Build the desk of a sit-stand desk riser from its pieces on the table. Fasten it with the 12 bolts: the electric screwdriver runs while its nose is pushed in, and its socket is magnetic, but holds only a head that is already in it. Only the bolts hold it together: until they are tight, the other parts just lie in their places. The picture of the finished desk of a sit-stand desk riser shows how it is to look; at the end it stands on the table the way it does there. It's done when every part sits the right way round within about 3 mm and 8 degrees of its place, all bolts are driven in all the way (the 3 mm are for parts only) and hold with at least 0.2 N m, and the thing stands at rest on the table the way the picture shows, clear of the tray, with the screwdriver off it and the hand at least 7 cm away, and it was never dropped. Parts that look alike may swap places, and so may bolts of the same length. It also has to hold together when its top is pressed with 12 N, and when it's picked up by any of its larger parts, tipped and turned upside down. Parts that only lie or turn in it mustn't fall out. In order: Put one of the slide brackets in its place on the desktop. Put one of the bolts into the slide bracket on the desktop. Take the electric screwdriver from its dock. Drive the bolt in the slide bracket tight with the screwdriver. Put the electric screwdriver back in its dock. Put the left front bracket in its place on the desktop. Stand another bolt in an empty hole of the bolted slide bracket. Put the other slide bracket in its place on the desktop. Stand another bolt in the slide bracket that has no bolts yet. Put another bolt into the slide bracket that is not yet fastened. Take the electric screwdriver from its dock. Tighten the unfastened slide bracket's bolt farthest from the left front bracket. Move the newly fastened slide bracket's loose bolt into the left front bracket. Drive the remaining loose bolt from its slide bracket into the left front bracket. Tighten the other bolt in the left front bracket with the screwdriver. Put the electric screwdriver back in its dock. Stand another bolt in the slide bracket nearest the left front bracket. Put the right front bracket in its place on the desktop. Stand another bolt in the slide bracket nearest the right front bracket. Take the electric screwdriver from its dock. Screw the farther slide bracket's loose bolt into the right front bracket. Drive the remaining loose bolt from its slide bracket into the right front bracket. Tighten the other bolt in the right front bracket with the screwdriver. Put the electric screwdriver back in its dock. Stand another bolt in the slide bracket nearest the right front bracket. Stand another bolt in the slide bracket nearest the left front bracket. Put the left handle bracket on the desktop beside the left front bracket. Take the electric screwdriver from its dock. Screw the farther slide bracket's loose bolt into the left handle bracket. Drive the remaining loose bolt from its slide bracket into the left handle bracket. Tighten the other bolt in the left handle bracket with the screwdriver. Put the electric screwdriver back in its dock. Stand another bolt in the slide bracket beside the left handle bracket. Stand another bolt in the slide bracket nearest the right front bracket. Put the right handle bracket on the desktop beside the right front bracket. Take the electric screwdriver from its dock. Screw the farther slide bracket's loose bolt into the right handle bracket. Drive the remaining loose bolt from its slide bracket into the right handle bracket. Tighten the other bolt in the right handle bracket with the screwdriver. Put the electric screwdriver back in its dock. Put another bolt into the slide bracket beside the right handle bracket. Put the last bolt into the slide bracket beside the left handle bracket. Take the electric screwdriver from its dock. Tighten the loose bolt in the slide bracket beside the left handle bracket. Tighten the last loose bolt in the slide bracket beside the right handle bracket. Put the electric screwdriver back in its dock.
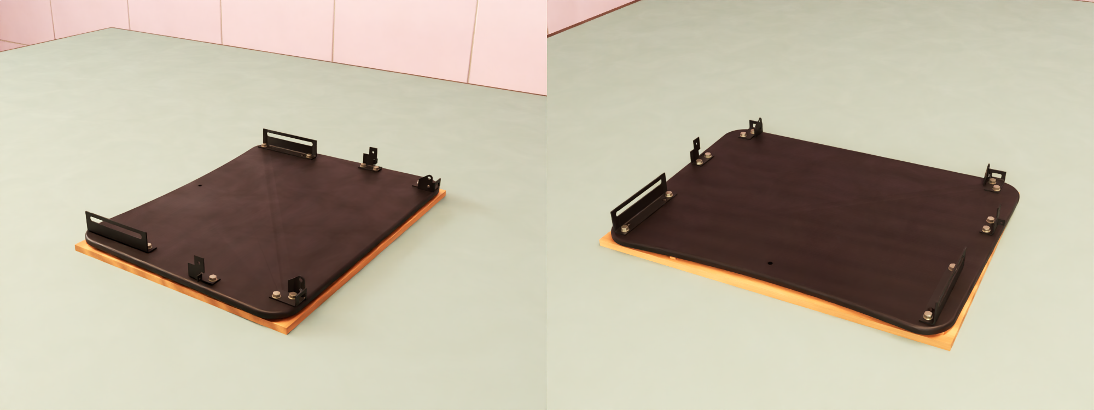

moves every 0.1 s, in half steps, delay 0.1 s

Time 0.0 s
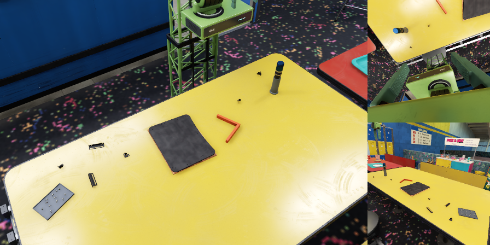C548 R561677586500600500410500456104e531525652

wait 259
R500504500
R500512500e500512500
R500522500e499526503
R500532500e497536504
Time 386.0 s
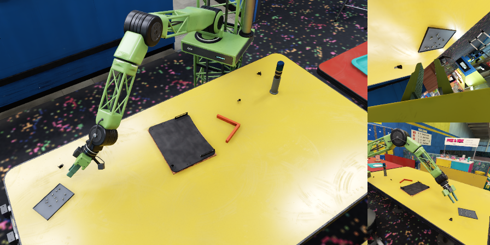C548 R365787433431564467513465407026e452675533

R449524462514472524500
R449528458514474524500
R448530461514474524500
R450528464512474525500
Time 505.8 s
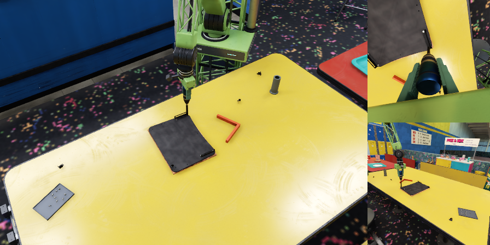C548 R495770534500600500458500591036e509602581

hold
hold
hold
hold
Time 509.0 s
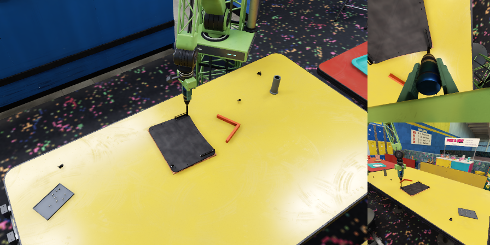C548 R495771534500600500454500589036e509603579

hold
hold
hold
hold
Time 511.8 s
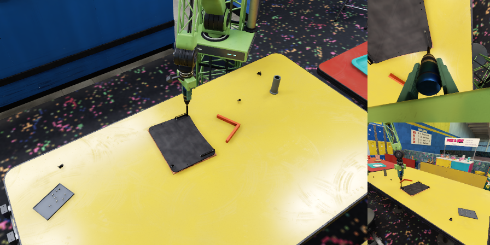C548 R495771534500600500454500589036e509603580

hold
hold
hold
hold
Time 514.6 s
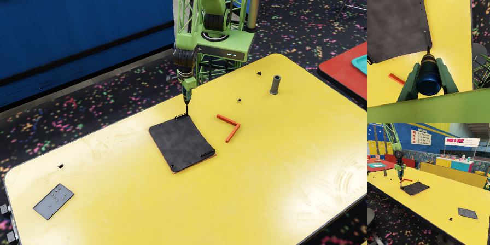C548 R495771534500600500454500589036e509603580

R497504499
hold
R495502498499500498500
R495500498501502497500
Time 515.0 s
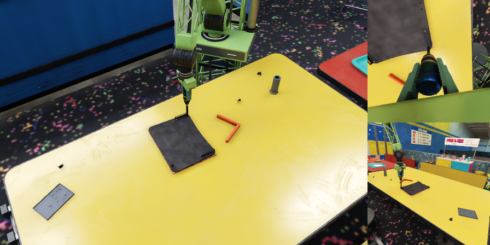C548 R495771534501600500454500589036e509603579

R492502497
R491502495502500499500
R490502494501500497500
R490502494503500496500
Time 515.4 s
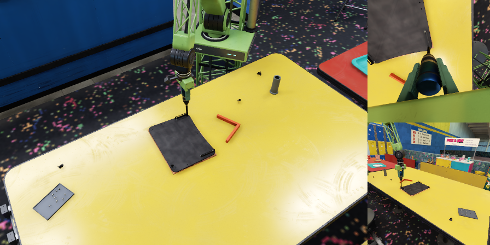C548 R494771533504600501454501589036e507604579

R488502494503500496500
R488504493502500495500
R488504493502500495500
R488504493502500495500
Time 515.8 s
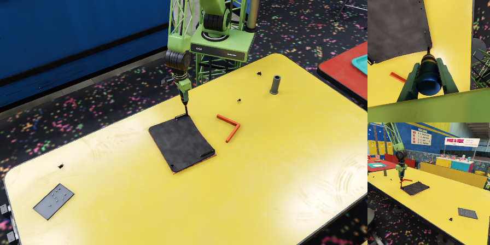C548 R492771532510599504454501589036e503605578

R486504493503500496500
R486504493502500495500
R486504493502500495500
R488504493503500496500
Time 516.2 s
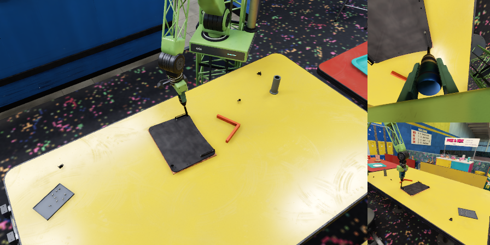C548 R490771531517598508454501589036e499608576

R488504493503500496500
R486504493503500496500
R486506493502500495500
R488506494503500496500
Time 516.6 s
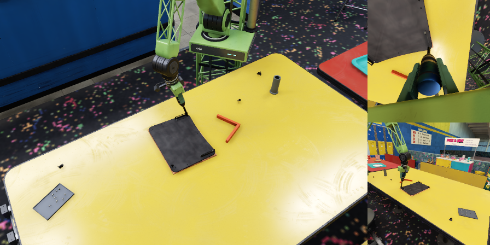C548 R488772530524596512454501589036e495610574

R490506494503500496500
R488506494503500496500
R489506496503500496500
R491506495501500497500
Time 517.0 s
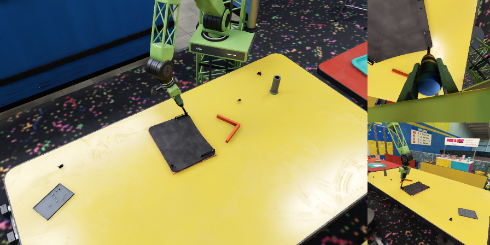C548 R486772529530594515454501589036e491613572

R494504496500500500500
R496504495500500500500
R496504497500500500500
R496504497500500500500
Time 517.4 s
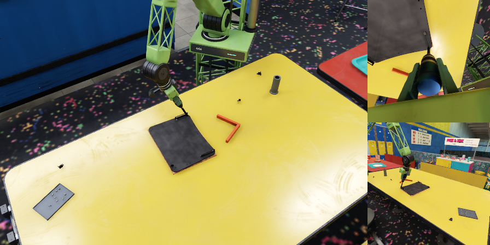C548 R484773528534592517454501589036e488616571

R499502498500500500500
hold
hold
hold
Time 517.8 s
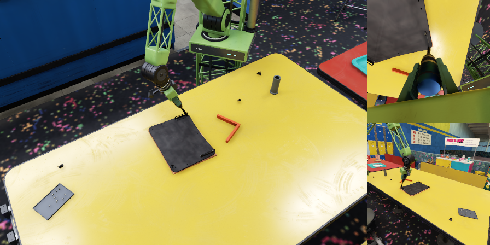C548 R484773528535592518454500589036e488616570

R499500498
R499496498
R499494498
R499490498
R502490495
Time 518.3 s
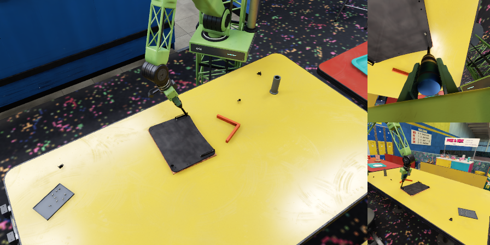C548 R484773528535592517454501589036e488616571

R503492492
R503494492
hold
hold
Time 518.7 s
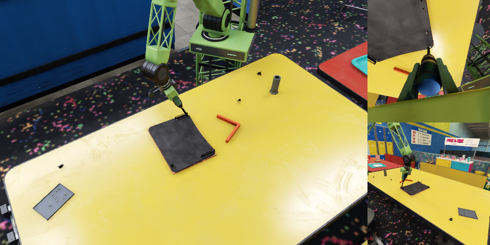C548 R484771526535592517454501589036e489615571

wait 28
R500496500
R497482499
R495466498499500503500
R493456499493500512500
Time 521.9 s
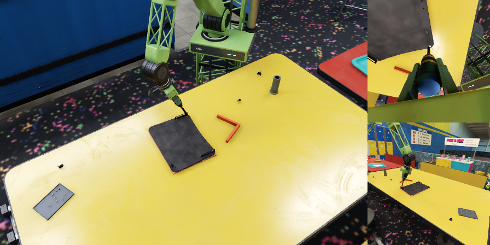C548 R484769526534592517454501589036e489615572

R490454498486500522500
R491462500483500528500
R489472501483500530500
R489486501485500529500
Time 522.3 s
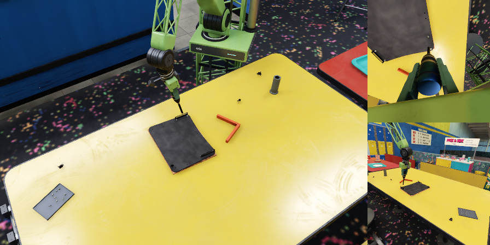C548 R482761526518598507454502589036e496605581

R489496501488500526500
R493510499493500519500
R497516499496500511500
R499510498498500505500
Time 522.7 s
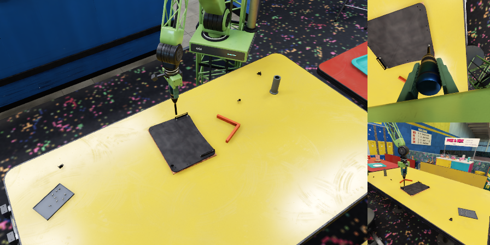C548 R480761526502600500454501589036e502601585

R500502500
hold
hold
hold
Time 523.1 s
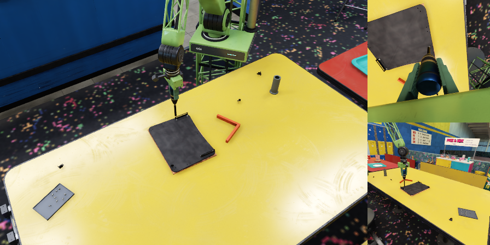C548 R480762526500600500454500589036e502602584

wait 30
R501502502
R504508503
R505512502
R504512500
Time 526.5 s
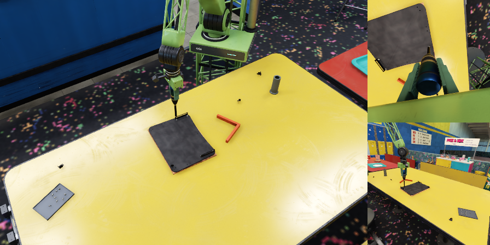C548 R481764526500600500454500589036e502602583

R503512501
R500514500
R500514500
R498514501
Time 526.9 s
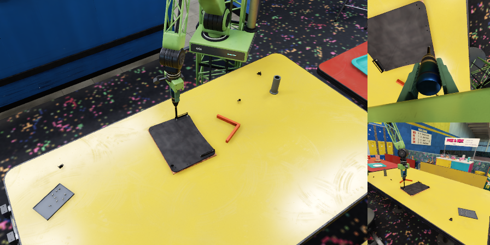C548 R481767526500600500454500589036e502604581

R498508501
R500504500
hold
hold
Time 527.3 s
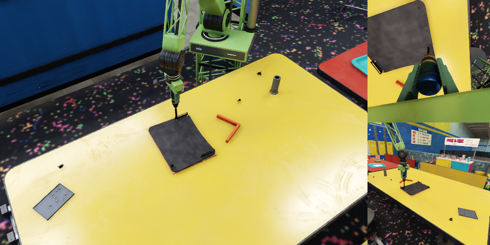C548 R481769527500600500454500589036e501605579

hold
hold
hold
hold
R498500501
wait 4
R502500499
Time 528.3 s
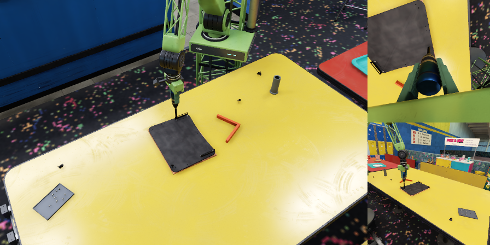C548 R481769527500600500454500589036e501605579

hold
R501498502
hold
hold
